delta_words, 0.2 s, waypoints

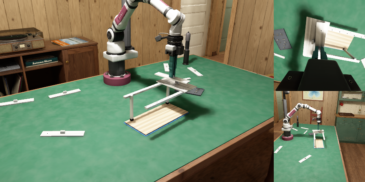R 160 385 1039, -1 100 -1, -65 -1 -76, 7. Camera 570, 0 41 91, 100 0 0

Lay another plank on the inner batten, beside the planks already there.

R left 21 down 13 near 31 cw 7 close 6
